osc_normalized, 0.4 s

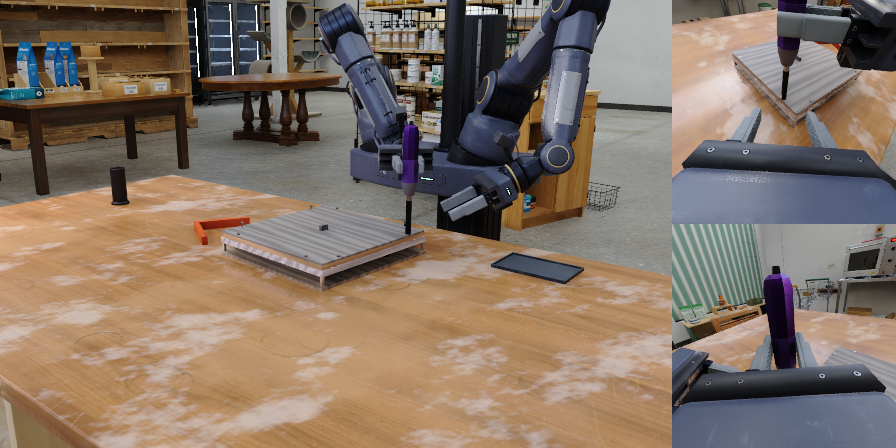R 510 229 188, 77 64 -3, 64 -77 0, 30. L 448 290 101, 61 -65 -45, -73 -69 0, 64. Base. Camera 1568 932 431, -74 -62 -27, -64 76 0

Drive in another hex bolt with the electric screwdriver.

[0.000, 0.000, 0.000, 0.000, 0.000, 0.000, 1.00, 0.000, 0.000, 0.000, 0.000, 0.000, 0.000, -0.17, 0.000, 0.000, 0.000]
